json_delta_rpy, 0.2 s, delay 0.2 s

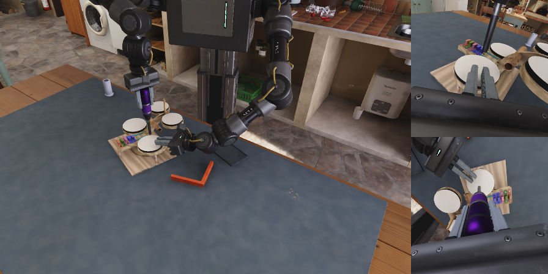R 491 -136 266, 0 0 -100, 77 -64 0, 35. L 497 -97 99, -8 -97 -23, -100 8 0, 8. Camera 1305 314 823, -76 -20 -62, -26 96 0

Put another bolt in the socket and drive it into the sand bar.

{"right": {"position": {"x": -3.5, "y": -29.3, "z": -3.5}, "grip": 0.23}, "left": {"position": {"x": -0.4, "y": 0.2, "z": -3.5}}}
